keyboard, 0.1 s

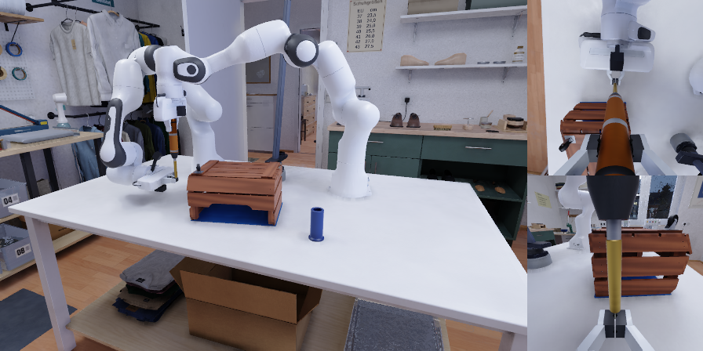R -359 375 1185, 97 4 -22, -22 0 -98, 1. L -348 168 1185, -3 100 -1, 17 1 99, 31. Camera 468, 0 29 96, 100 1 0

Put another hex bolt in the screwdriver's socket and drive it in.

R> z2 L> r2 x31
